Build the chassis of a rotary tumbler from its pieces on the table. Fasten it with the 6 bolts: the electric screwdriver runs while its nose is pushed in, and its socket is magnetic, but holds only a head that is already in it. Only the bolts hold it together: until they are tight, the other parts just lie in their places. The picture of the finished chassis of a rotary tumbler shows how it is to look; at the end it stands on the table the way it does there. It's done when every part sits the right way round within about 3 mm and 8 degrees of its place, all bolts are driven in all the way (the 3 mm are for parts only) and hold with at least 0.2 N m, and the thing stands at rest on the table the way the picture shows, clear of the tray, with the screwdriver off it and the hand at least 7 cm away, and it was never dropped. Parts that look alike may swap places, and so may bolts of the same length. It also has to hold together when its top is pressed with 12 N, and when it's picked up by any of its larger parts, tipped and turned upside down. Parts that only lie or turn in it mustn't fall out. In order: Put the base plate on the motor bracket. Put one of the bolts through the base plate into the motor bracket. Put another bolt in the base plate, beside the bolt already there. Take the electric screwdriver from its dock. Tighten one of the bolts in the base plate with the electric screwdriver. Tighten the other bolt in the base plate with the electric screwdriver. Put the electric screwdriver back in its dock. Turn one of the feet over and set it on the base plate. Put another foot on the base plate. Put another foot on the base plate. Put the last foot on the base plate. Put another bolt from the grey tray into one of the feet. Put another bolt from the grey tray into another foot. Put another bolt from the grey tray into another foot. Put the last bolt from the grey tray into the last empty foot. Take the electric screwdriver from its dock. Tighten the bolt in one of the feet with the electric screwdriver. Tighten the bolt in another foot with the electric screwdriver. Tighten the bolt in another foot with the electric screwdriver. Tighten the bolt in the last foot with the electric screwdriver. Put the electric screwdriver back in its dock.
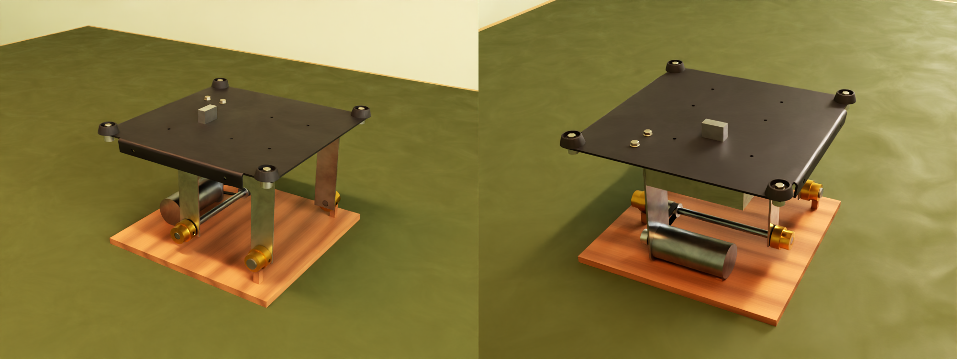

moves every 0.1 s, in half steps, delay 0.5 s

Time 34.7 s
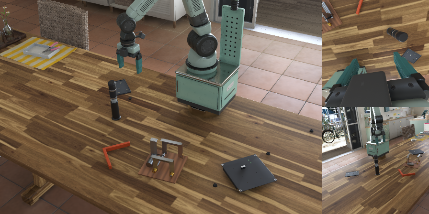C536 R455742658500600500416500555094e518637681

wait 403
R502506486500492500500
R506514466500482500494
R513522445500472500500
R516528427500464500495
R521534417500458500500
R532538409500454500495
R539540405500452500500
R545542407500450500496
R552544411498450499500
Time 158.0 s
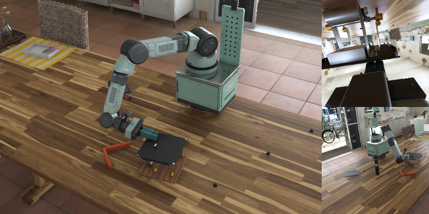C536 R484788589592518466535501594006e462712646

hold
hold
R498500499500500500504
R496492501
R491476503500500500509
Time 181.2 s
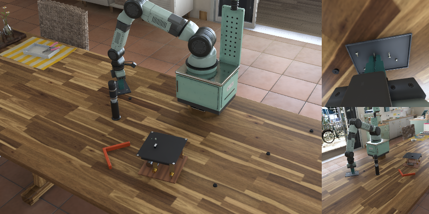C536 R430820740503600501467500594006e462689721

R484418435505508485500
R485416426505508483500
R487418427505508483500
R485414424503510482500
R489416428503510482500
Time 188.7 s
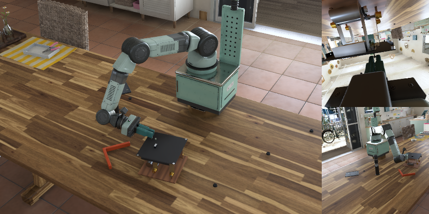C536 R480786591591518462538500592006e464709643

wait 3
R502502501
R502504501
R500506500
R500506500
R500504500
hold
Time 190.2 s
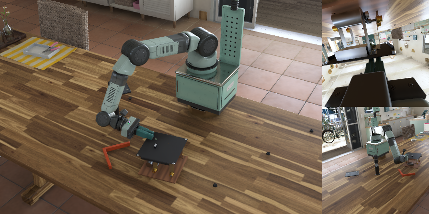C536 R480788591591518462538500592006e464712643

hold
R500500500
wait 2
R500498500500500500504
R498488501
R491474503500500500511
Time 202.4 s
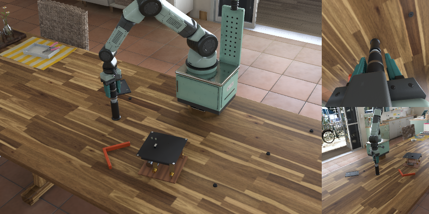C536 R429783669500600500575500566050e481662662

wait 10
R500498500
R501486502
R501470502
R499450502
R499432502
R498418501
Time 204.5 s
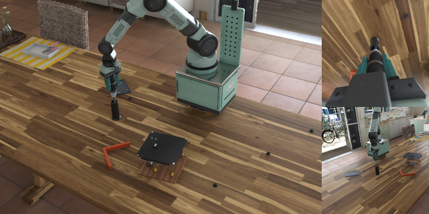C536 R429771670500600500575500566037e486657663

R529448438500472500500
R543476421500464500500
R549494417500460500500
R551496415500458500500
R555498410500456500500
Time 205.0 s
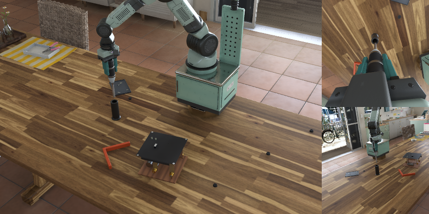C536 R430749667500600500573500568037e498648666

R555498410500456500500
R555500410498456499500
R554500412498456499500
R555502414500456500500
R560502412500456500500
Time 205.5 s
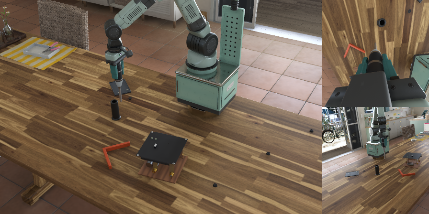C536 R442744646499600500545500589037e509643665

R559500416500456500500
R559500418500458500500
R556500419501460498500
R556498419501460498500
R554498425498462499500
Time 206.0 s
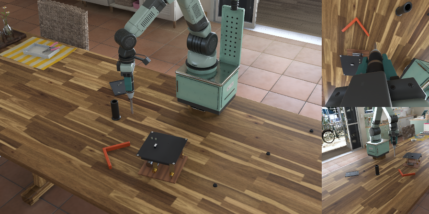C536 R457745622499600500504500600037e515643660

R551504434498468499500
R540512450500476500500
R531518461500482500500
R515520479
R504520493
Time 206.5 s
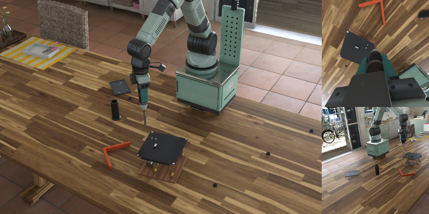C536 R473745599500600500466500594037e518645653

R500512500500498500500
hold
R498498501500500500500
hold
R500496500
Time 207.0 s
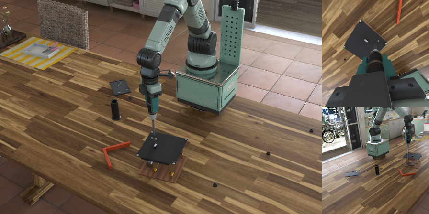C536 R481750589500600500450500587037e519648647

hold
hold
R500498500
hold
hold
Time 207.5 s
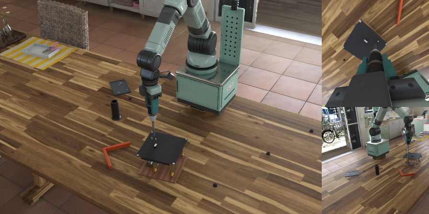C536 R481751589500600500450500586037e519648646

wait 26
R498498501
R492502506499500491500
R484508510497500482500
R483510509495500482500
R488512507496500484500
R493510504
R497506503
R500502500
hold
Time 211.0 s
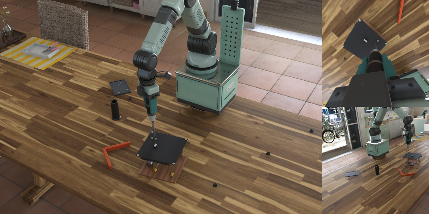C536 R479752590506600498450505586037e515649646

hold
hold
hold
hold
hold
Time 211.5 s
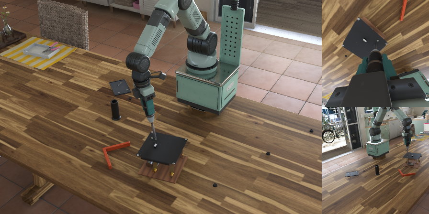C536 R477755591513599497450509586037e511651646

R502500501
R504502501
R504504501
R501504502
R500506500
R500506500501500498500
R500506500
R502508501
hold
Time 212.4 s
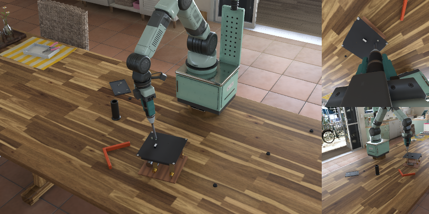C536 R478756591513599497450509586037e511651646

hold
hold
hold
R501502502
R504500501501500502500
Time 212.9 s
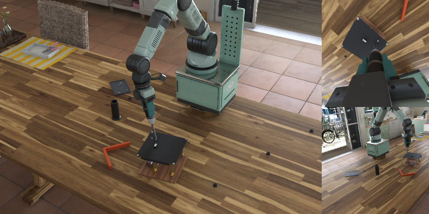C536 R478757591514599497451510586037e510652645

R508500500502500507500
R515500498503500511500
R517500499504500514500
R516500496504500514500
R513500498503500511500
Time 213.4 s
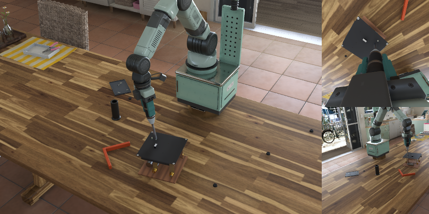C536 R478756591514599496451510586037e510651646

R511502499501500509500
hold
hold
hold
hold
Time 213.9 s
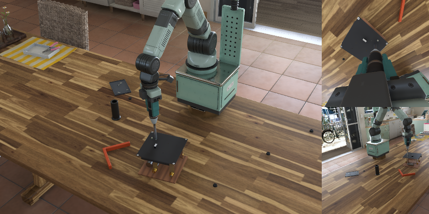C536 R482756590503600499450502587037e517649645

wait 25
R500504500
R500508500
R500508500
R500508500
hold
hold
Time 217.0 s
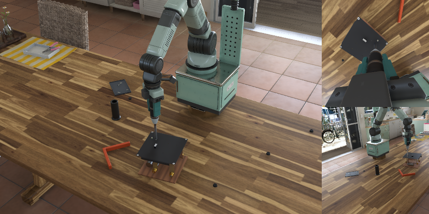C536 R483756590500600499450501587037e519649645

R500506500
R500508500
hold
R500508500
hold
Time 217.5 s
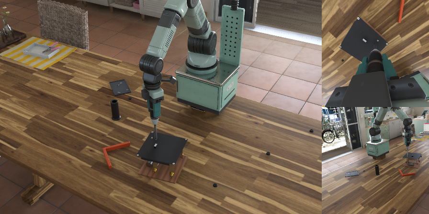C536 R483757590500600499450501587037e519649645

hold
R500508500
hold
hold
hold
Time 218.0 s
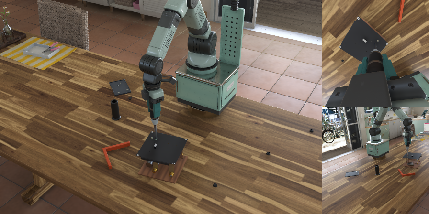C536 R483757590500600499450501586037e519649645

hold
hold
hold
hold
hold
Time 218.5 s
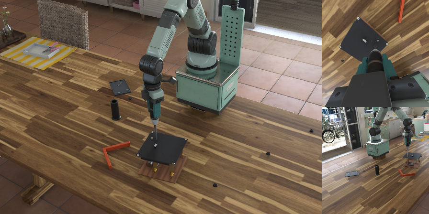C536 R483757590500600499450501586037e518649644

hold
R500508500
hold
hold
hold
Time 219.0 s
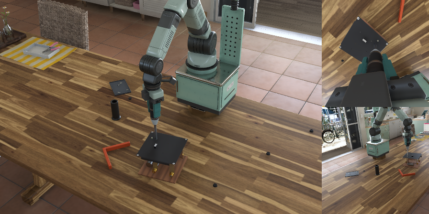C536 R483757590500600499450501586037e518649644

R500508500
hold
hold
hold
R500508500
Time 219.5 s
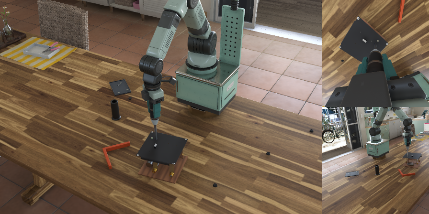C536 R483758590500600499450501586037e518649644

hold
hold
R500508500
hold
hold
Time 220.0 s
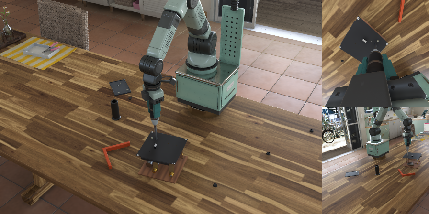C536 R483758590500600499450501586037e518649644

R500508500
hold
hold
hold
hold
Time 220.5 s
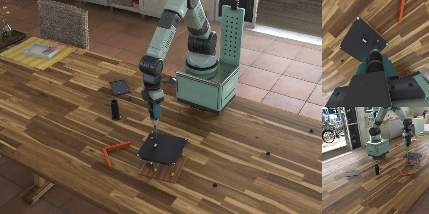C536 R483758590500600499450501586037e518649644

hold
hold
hold
hold
hold
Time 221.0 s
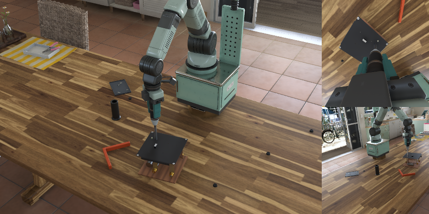C536 R483758590500600499450501586037e518649644

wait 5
R501504502
R501498502
R499488502
R498478501
R489470503
R477470501
R470480501
R473490500
R481496500
